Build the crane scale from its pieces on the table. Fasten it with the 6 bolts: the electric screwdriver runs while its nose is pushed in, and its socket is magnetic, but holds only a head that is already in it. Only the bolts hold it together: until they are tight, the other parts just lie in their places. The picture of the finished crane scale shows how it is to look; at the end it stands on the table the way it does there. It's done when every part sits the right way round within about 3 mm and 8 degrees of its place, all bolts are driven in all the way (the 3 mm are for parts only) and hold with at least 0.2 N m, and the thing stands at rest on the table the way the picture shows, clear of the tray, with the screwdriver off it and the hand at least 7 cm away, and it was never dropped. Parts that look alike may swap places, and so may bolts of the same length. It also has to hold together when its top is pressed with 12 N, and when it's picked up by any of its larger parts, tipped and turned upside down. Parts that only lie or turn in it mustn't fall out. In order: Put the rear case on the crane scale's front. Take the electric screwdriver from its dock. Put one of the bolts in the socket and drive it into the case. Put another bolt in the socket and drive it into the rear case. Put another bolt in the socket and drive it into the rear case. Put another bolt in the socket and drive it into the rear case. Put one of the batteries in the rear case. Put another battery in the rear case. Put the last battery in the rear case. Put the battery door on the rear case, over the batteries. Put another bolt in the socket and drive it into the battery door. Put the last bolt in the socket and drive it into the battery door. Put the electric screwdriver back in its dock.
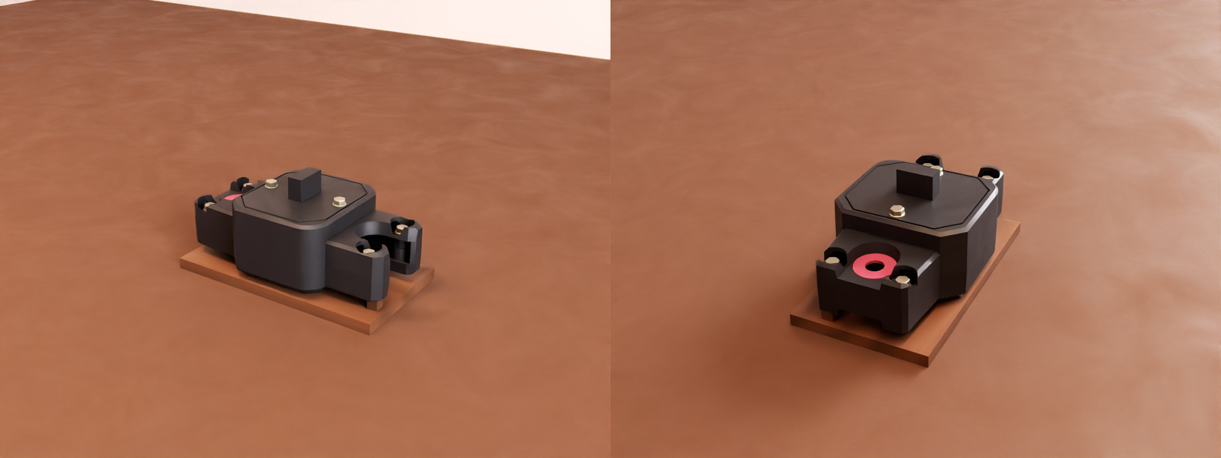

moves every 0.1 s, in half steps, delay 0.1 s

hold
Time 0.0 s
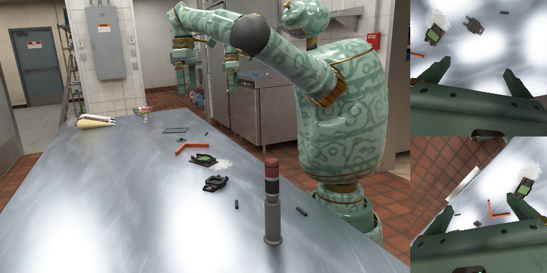C517 R531551603500600501478501402110e578511655 L481532490501600499479499402110e526495436

L502498501
hold
R503498499
R503498499 L501500498
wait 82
R500500500 L502500501
R500502500
Re504490500 L500502500e501492498
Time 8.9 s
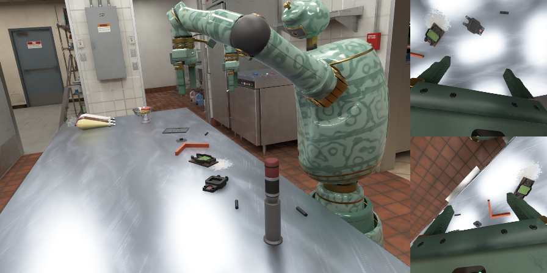C517 R531551603500600501478501402110e578511655 L481532490501600499479499402110e526495435

hold
Re507478499 Le500482496
Re507478499 Le500480496
Re510474498 Le503474495
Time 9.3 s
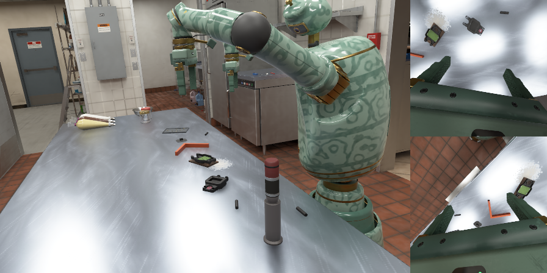C517 R532551603500600501478501402110e579509655 L481532490502600499479499402110e527493435

Re507478499 L503500499e500480496
Re507478499 Le500482496
R500500500
R502498501e505484498 Le504484497
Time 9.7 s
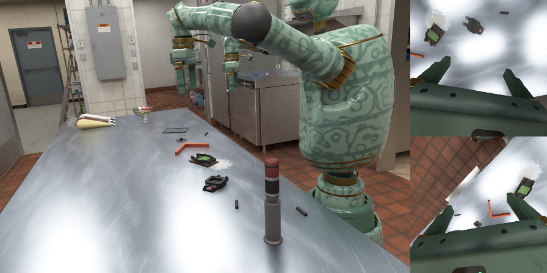C517 R531551603500600501478501402110e580504654 L481532490502600499479499402110e527488434

R502498501 L502498501
L502492501
hold
hold
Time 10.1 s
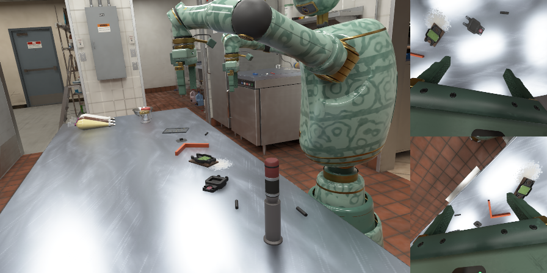C517 R532551603500600501478501402110e581502654 L482532490501600499479499402110e527486434

hold
hold
hold
hold
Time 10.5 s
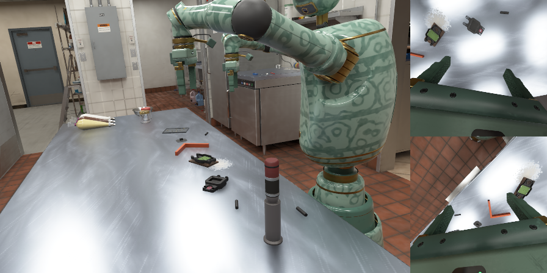C517 R532551603500600501478501402110e581502654 L481532490501600499479499402110e527486434

hold
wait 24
B501495505
B504486513
B508475523
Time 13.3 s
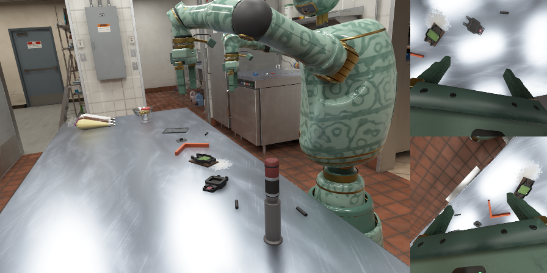C517 R531551602500600502479501402110e581502655 L482532490501600499479499402110e528486435

B511465533
B514456543
B516449550
B519442555
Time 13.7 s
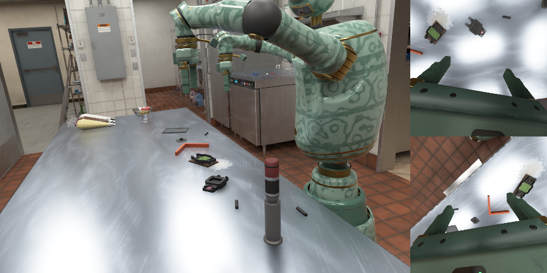C517 R523551608499600501488501401110e568502665 L484532492501600499488499401110e535486441

B521436560
B522435562
B522434564
B521436561
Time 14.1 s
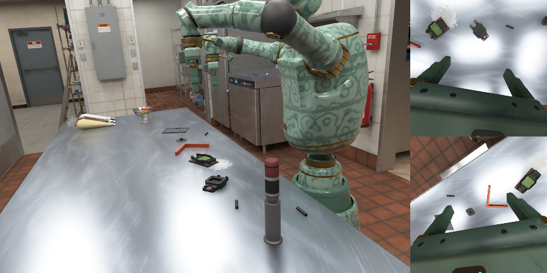C517 R507551617499600501505501400110e542502680 L488531496502600499505499400110e547486454

B520439558
B519444553
B516451546
B512460538
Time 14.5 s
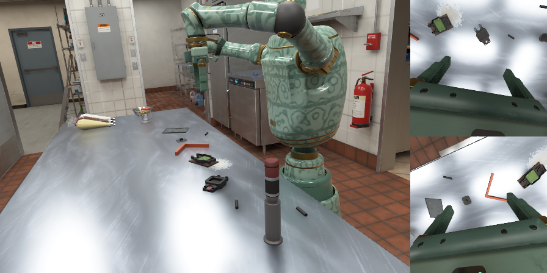C517 R490551623499600501521501402110e513502690 L492531500502600499522499402110e557486468

B509470529
B506481518
B503491508
hold
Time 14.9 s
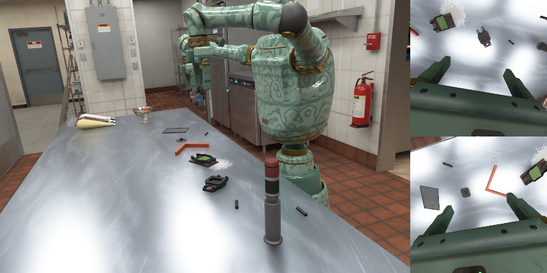C517 R481551625499600501530501405110e498502694 L494531502502600499531499405110e561486477

hold
hold
hold
hold
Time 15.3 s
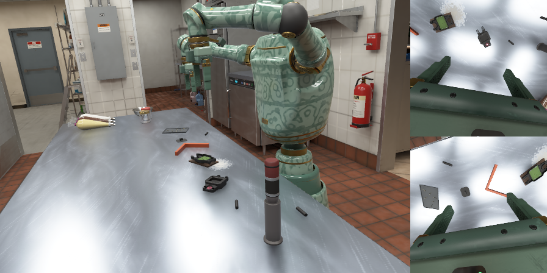C517 R481551625499600501530501405110e498502694 L494532502502600500531499405110e561486477

hold
hold
hold
hold
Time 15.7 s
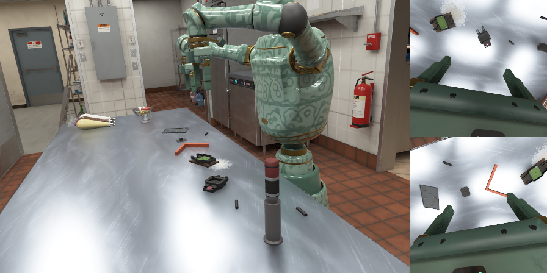C517 R481551625499600501530501405110e498502694 L493532502502600500531499405110e561486477

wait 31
L502502501
L503512499500496500500
L504530497500490500500
L504554496500482500500
L505574494500476500497
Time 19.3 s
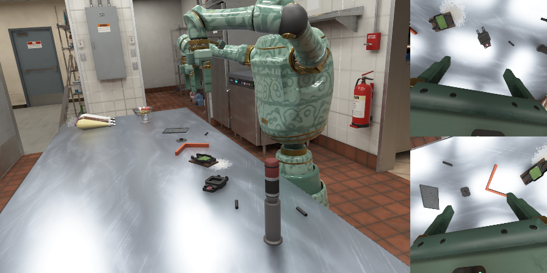C517 R481551625499600501530501405110e498502694 L494535502502600500534499406110e561488476

L507590490500470500500
L510598489500466500493
L512602490500466500500
L511602492501466503494
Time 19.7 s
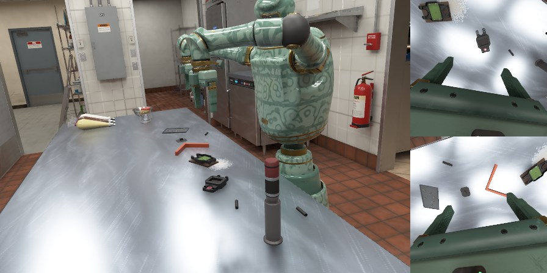C517 R481551625499600501530501405110e498502694 L495553500502600500552499415100e562495473

L511602492501466503500
L513602493500466500497
L512602490500466500500
L511604492500468500500
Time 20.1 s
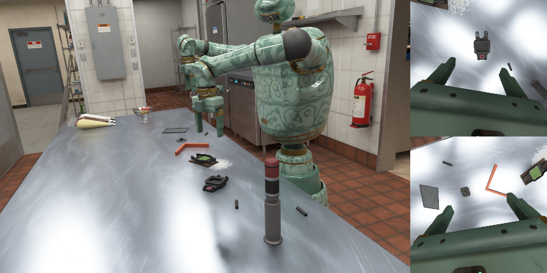C517 R481551625499600501530501405110e498502694 L498574498502600501572499430091e562504470

L509600491499472502500
L506592492499476502500
L504578496499484502500
L502562496500492500500
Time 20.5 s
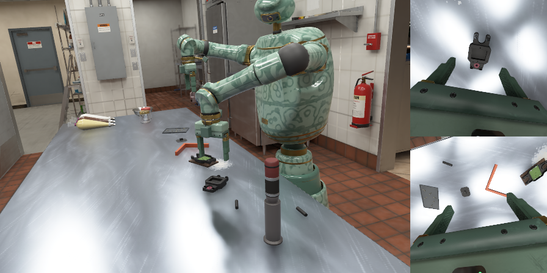C517 R481551625499600501530501405110e498502694 L500596496502600501585499447091e560514470

L501542498
L500522500
L502508501501500503500
hold
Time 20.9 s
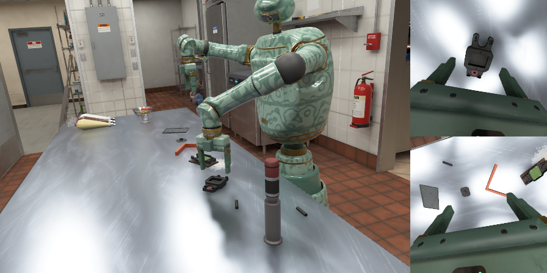C517 R481551625499600501530501405110e498502694 L501605496503600501587498450091e559519471

hold
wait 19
L500500500500500500503
L500504500
L500512500500500500494
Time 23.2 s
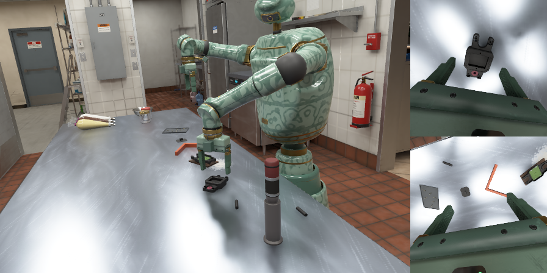C517 R481551625499600501530501405110e498502694 L501606496501600501587499450091e559519471

L499522497
L499530497500500500490
L499532497
L501532498498502499489
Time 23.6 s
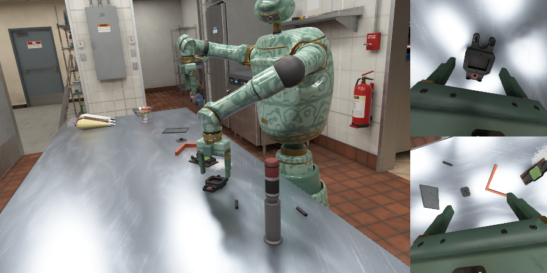C517 R481551625499600501530501405110e498502694 L500610496502600501587499450089e558522472

L500528500e490508506
L500524500
L501516498
L503510499
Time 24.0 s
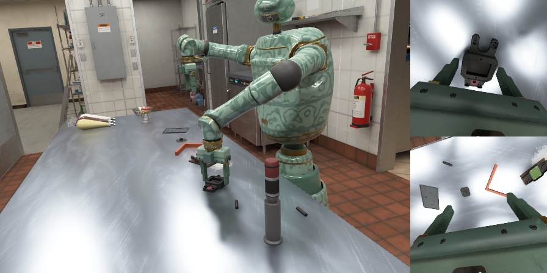C517 R481551625499600501530501405110e498502694 L500616495502600501586498449078e556525473

hold
L499500502500500500503
L499500502500500500460
L500500500500500500460
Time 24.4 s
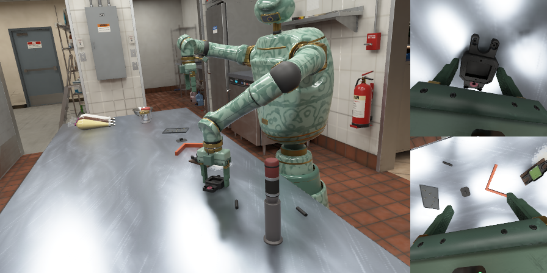C517 R481551625499600501530501405110e498502694 L500618495502600501586498449081e556525473

L500498500499500502460
L500498500499500502490
L502498501502500501490
L502500501502500501490
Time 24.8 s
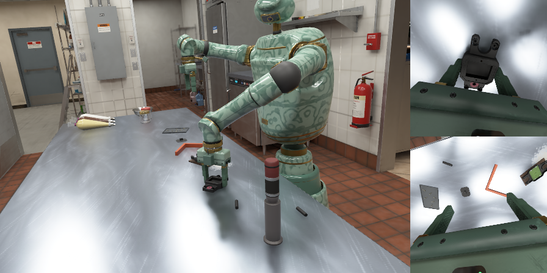C517 R481551625499600501530501405110e498502694 L500618495502600500586499449065e556525473

L502500501500500500500
hold
hold
hold
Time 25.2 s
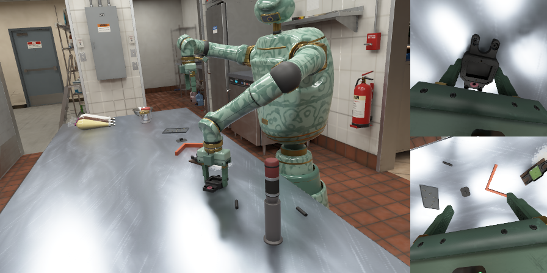C517 R481551625499600501530501405110e498502694 L500618495502600501586499449065e556525473

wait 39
R501500503 L500498500
R497504510500504500500 L500492500
R492512521498510499500 L500482500
R484522537496520498500 L502466501500502500500
R476532553496530498493 L501454503500506500500
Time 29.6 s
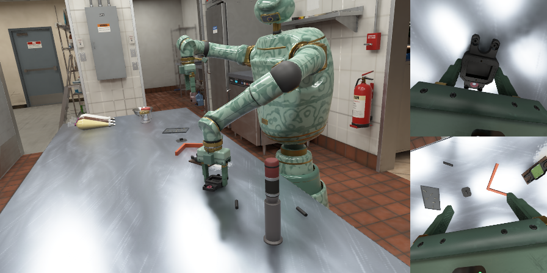C517 R480552626499600501527501404110e498503696 L500616495502600501586499449065e556525473

R469542567496538498500 L500446509500520500500
R464550576495542497486 L497444514500536500500
R463552580496544496500 L496448521501556498500
R462552581496544496485 L497454528501572498500
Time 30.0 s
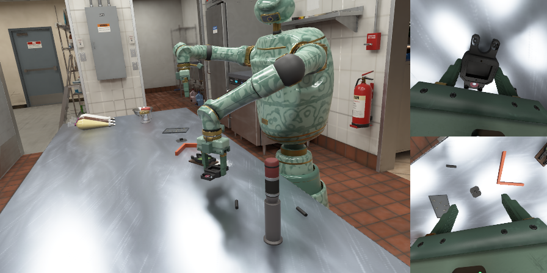C517 R473560639501600497502497400089e504509705 L500606497501600501578500438065e558520471

R462552581496544496500 L495458533500582500500
R463552582496544496485 L496460536500586500500
R463552582496546494500 L496458534498586499500e489484508
R462552581498546495485 L497460532500586500500
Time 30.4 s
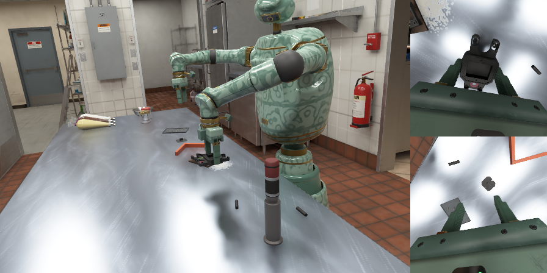C517 R465572655504600493470494405059e511515713 L497597503502600500532499405065e557517472

R462552581498544495500 L495466533500586500500
R462552581496544494487 L496474534500588500500
R460552581496544494500 L496482534500588500500
R460552581496544494493 L496490534500588500500
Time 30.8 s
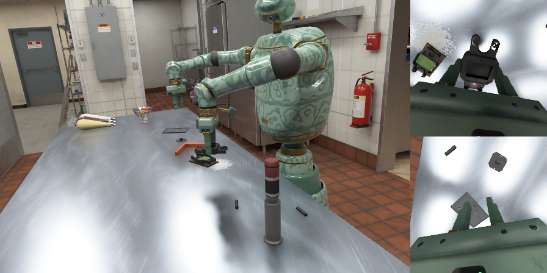C517 R456583671506599489441495420031e514518715 L496590511501600498470499404065e555516473

R462552581499544493500 L496496536500588500500
R463550580499544493500 L496498536500588500500
R465544570499540493500 L495498533500586500500
R471536559499532493500 L495498533500586500500
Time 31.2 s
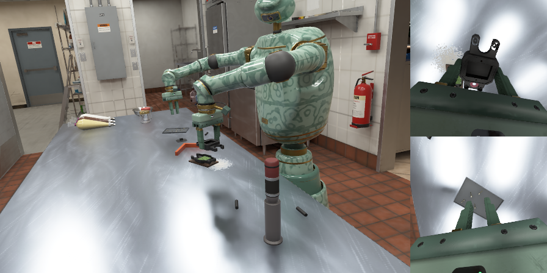C517 R447593688508599485418498443024e512522713 L494588520500600498419499441065e552518476

R479526543500524496500 L496498534500588500500
R488516525499514497500 L496500534500586500500e481508515
R493506510500506500500 L496498534500588500500
L496498534500588500500
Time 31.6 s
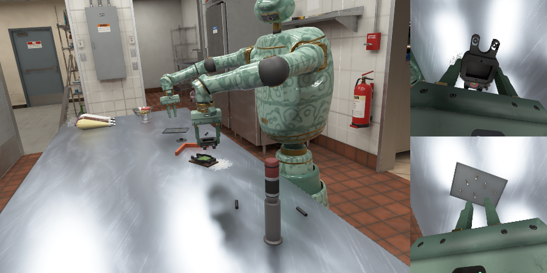C517 R442600698510598482409501459024e507526708 L494588529499600498400499508065e547521480

R500498500 L496500534502588501500
L495502533502586501500
L496502534500588500500
L496504534500588500500
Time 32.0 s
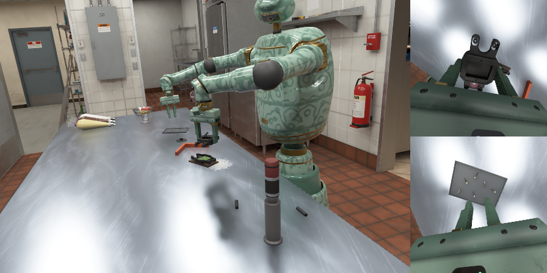C517 R442600698509598482409501460024e507526708 L494589536498600499420499560065e544524482

L496510534502588501500
L497516532502586501500
L497520532499586502500
L496522534499586502500
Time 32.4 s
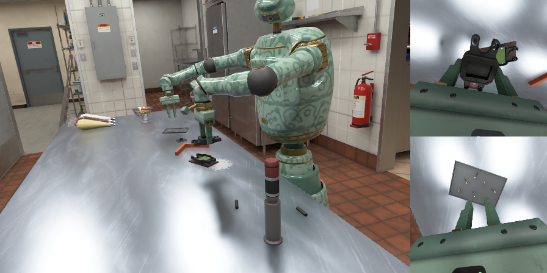C517 R442600698509598483409501459024e507526708 L495591543499600501471499596065e541529487

L496522534502586501500
L496524534502586501500
L498528530500580500500
L498532526499570502500
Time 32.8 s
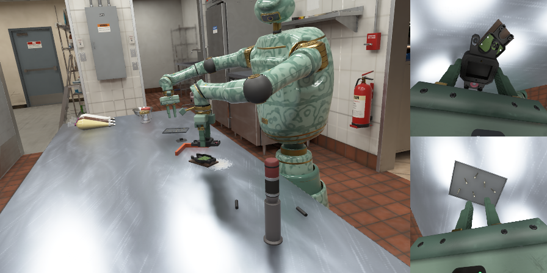C517 R442600698509598483409501459024e507526708 L495596549499600502533498594065e538536492

L498536521502552501500
L498538513502534501500
L499532506500516500500
L500522500
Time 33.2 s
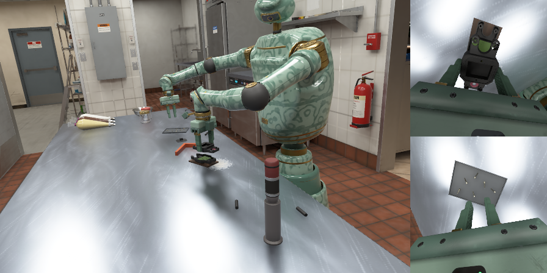C517 R442600698509598483409501459024e507526708 L494603552500600502567498575065e538543496

L501510498
hold
L502500501
hold
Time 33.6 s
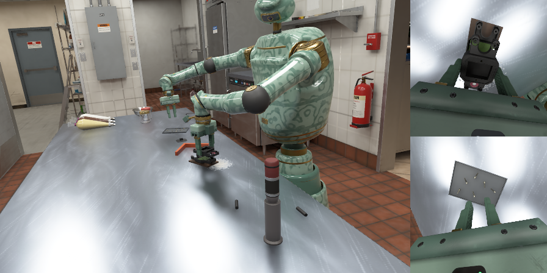C517 R442600698509598482409501459024e507526708 L494606552500600502568499573065e538545497

L502498501500502500500
L500498500
hold
hold
hold
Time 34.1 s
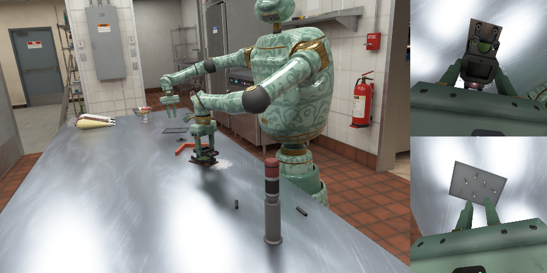C517 R442600698509598482409501459024e507526708 L494606553500600502569499573065e538545497

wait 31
L499500502
L497504505
L493510510
L489514513
L487514512499502502500
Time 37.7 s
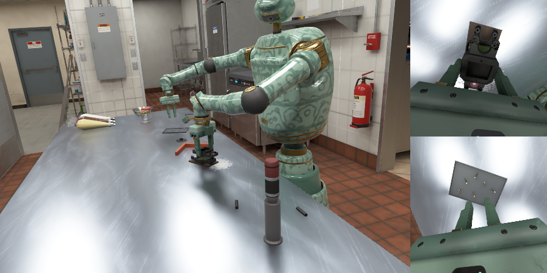C517 R442600698509598483409501459024e507526708 L493608554500600502569499573065e537546499

L488512510
L493512510
L496510504
L499506502
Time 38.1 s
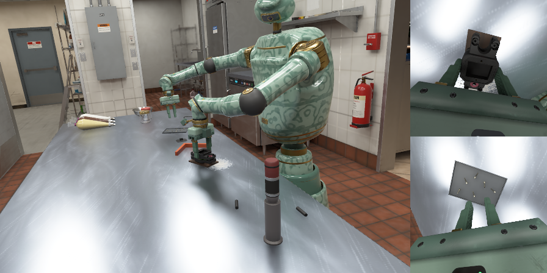C517 R442600698509598483409501459024e507526708 L491611556499600502569499572065e536547502

L500504500
hold
hold
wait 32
L502500501500500500515
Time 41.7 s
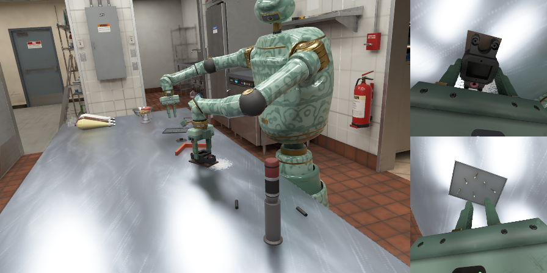C517 R442600698509598482409501459024e507526708 L491612556499600502569499572065e536548503

hold
hold
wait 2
L500494500
L500486500
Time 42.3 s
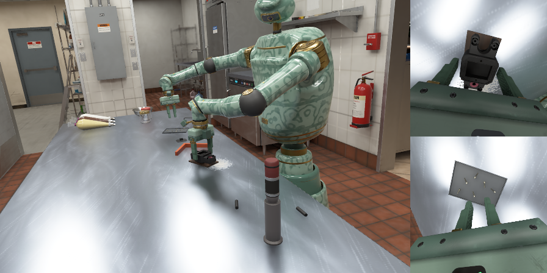C517 R442600698509598482409501459024e507526708 L491612556499600502569499572080e536548503

L501470498
L503454499
L504436497500498500500
L504424491500496500500
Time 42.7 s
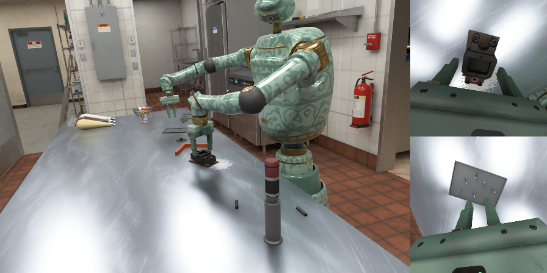C517 R442600698509598482409501459024e507526708 L491606556499600502569499572080e535545501

L506414483500494500500
L507408477501494498500
L508402470501492498500
L507398468500490500500
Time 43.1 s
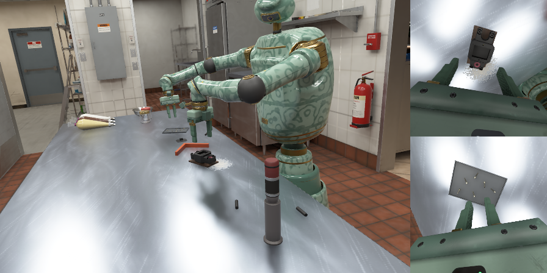C517 R442600698509598482409501459024e507526708 L492589553499600502567499574080e535534496

L510400467498490499500
L512398466499490497500
L515406461501488498500
L516418454501484498500
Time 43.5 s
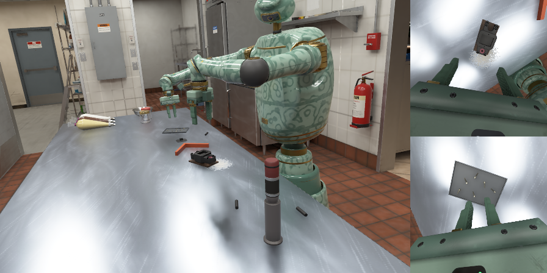C517 R442600698509598482409501459024e507526708 L493569546498600502561500579080e537520490

L520438436498480499500
L523460422498476499503
L528480407501472498500
L532494400501468498495
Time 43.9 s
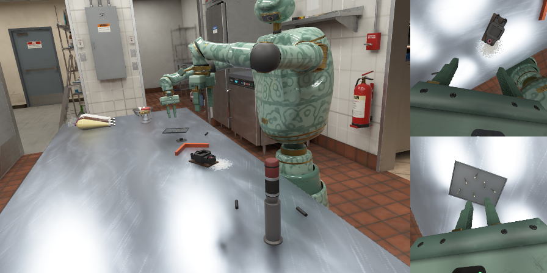C517 R442600698509598482409501459024e507526708 L497555534498600501550500586083e545510482

L534500396500468500500
L534500396498466499500
L533500398498468499500
L531500397498468499500
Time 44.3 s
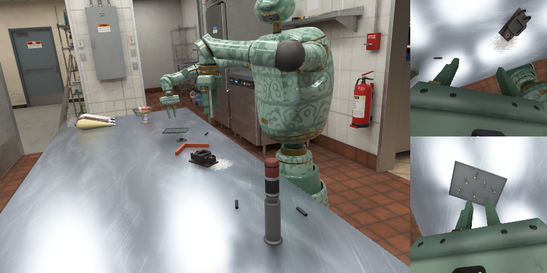C517 R442600698509598482409501459024e507526708 L504555514498600502529499596078e560510471

L532500395500468500500
L532500395501468498497
L531500397500468500500
R500500500 L531498397498466499497
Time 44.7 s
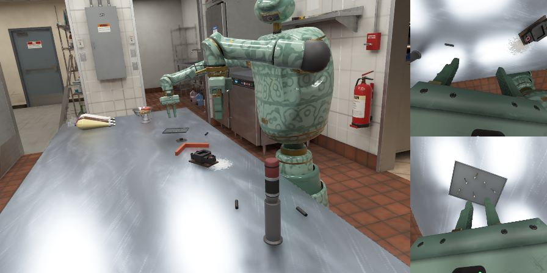C517 R442600698509598482409501459024e507526708 L510555493498600502506499600076e575512464

L531498397498468499500
L532498395498468499500
L534500396498468499500
L534498396498468499500
